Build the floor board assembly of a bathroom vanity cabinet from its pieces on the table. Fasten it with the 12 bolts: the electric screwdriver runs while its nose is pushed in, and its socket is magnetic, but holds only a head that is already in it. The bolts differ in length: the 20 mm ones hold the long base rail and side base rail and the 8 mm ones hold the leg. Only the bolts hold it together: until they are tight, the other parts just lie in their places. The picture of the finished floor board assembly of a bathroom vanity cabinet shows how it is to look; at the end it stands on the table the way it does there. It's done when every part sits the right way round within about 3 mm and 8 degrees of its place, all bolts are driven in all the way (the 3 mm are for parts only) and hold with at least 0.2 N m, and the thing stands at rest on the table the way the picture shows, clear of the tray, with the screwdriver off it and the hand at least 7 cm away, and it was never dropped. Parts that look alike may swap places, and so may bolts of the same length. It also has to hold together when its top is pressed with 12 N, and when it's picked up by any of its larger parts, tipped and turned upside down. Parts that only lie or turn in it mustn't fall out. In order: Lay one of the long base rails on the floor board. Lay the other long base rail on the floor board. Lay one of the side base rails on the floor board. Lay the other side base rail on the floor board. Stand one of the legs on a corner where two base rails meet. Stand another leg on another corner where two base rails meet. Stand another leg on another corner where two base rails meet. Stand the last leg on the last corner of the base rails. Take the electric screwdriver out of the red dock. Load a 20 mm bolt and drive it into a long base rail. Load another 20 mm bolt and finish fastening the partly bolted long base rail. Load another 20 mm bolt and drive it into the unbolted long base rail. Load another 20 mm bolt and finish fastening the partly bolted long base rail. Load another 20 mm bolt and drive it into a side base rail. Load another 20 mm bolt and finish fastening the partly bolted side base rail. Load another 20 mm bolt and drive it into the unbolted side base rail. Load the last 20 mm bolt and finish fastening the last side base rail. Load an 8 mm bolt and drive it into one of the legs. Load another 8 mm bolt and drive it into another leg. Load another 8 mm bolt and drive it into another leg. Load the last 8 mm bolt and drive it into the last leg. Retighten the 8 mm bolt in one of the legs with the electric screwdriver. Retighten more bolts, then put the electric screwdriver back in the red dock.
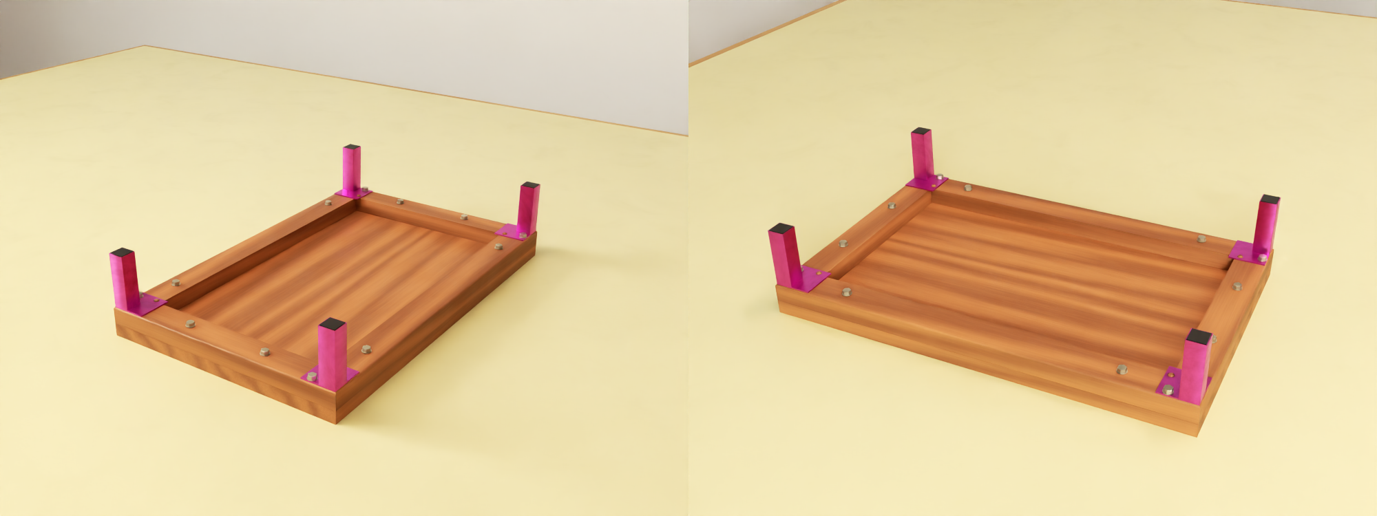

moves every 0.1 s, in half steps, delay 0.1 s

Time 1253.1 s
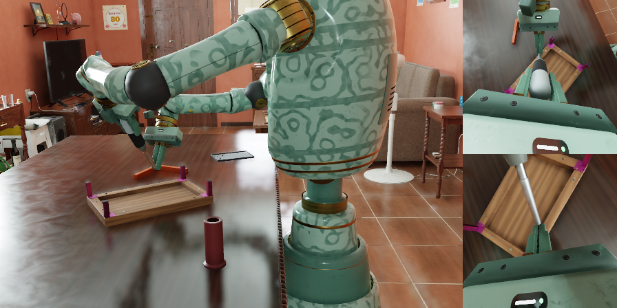C514 R438601600480581445406501535001e518553648 L427566574524577560584514448032e457524483

hold
hold
hold
hold
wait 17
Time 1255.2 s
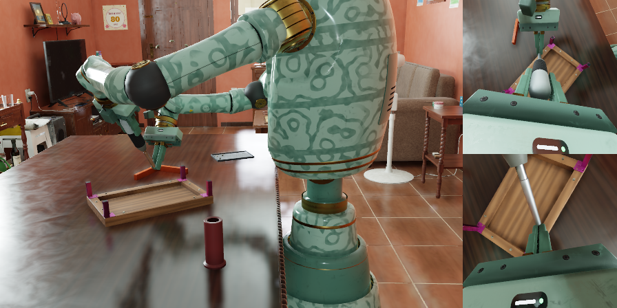C514 R437601600480581445406501535001e518553647 L427566574524577560584514448032e457524483

hold
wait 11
R500500500500500500514
R500500500500500500513
hold
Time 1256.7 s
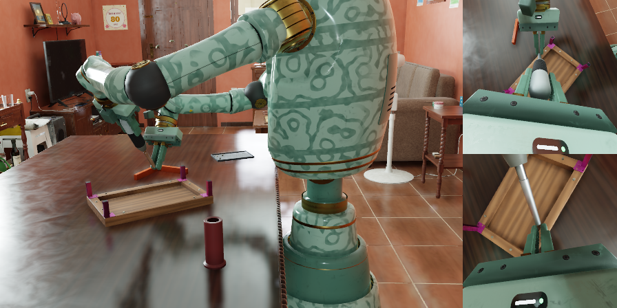C514 R437601600480581445406501535015e518553647 L427567574524577559584514448032e457524483

hold
R503498500
R504496502
R505492506
R505486512501498501500
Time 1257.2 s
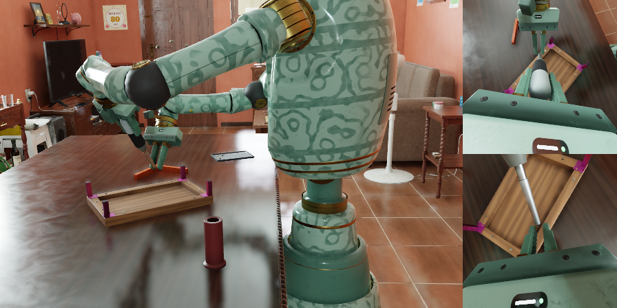C514 R438601600480581445406501535014e518553648 L427566574524577559584513448032e457524483

R508482520503494506500 L503498500
R513482529506486513500 L510496499499498501500
R517488536512476522500 L517496498496494501500
R519496545517466530500 L526494498490492501500
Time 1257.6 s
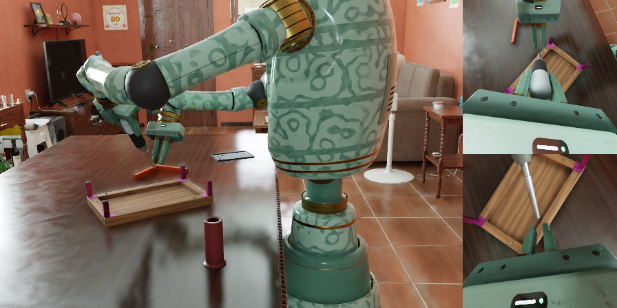C514 R439598604479582446405495529014e521553652 L428566574524577559585513448032e457524483

R520502549521460535500 L537494499486490499500e498478489
R523504549523456534500 L548494499482486501500
R525504551525456534500 L555492498479484500500
R526506549527454532500 L560490497477484502500
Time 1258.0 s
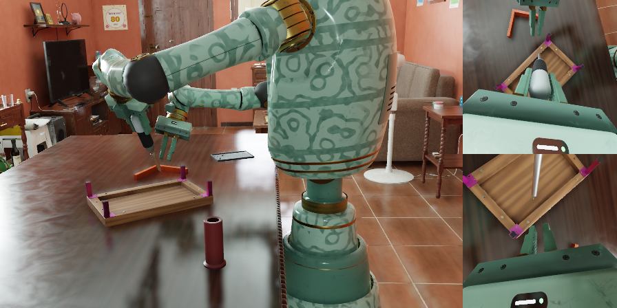C514 R444598615473583452405469499014e528555659 L435566574518583552589509455032e457520481

R526506549527454530503 L562488497477482502500
R526506552528454528500 L562488497476482500500
R526508552530452527495 L561488496476482500500
R525506551530452524500 L560490494476482500500
